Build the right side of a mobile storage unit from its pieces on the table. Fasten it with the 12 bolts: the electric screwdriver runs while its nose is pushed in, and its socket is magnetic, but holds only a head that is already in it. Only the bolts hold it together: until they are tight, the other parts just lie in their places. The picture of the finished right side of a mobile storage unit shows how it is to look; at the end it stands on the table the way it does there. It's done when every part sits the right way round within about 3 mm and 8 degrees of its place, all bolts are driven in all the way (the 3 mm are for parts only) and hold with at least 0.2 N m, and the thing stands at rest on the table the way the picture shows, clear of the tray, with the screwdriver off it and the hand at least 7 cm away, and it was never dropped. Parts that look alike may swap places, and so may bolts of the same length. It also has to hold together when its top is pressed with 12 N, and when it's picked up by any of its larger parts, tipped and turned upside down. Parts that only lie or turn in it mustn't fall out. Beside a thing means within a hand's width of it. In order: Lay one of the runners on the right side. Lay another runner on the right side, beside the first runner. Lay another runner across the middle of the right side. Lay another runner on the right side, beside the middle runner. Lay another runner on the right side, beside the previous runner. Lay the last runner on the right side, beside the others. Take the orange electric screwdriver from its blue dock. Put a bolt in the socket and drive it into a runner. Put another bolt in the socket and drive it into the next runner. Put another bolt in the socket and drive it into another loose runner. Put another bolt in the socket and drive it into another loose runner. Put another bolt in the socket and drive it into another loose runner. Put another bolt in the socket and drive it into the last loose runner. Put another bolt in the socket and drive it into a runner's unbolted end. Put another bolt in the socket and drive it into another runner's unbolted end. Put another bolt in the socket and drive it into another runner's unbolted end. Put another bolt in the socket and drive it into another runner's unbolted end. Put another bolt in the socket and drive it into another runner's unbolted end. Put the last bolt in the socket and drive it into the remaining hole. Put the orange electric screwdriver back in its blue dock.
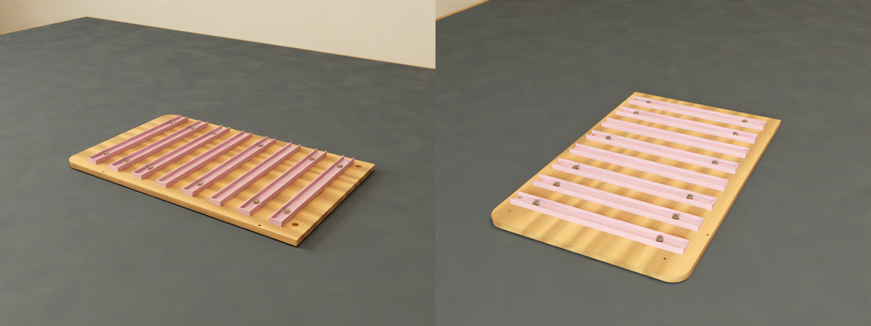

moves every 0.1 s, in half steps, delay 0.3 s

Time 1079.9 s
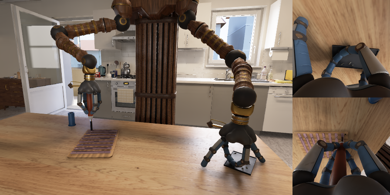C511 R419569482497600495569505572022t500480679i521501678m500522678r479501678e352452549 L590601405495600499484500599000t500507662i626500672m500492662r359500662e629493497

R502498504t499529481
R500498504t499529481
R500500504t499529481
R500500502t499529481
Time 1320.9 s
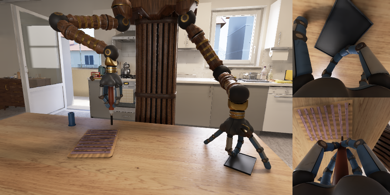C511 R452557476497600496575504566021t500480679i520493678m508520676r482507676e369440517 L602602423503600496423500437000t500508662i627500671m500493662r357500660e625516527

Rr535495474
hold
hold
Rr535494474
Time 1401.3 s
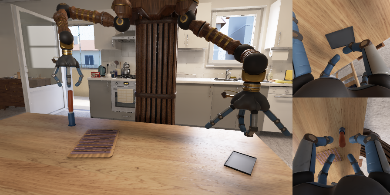C511 R376533513498600497589503546075t500453679i547500679m500547679r453500679e342403593 L602570410500600500522500598019t500519663i646500658m500481663r354500658e645484505

hold
hold
hold
hold
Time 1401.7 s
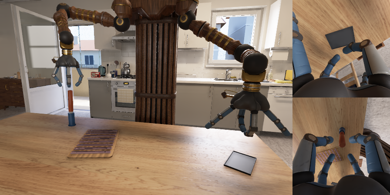C511 R376533513498600497589503546075t500453679i547500679m500547679r453500679e342403593 L602570410500600500522500598019t500519663i646500658m500481663r354500658e645484504

done
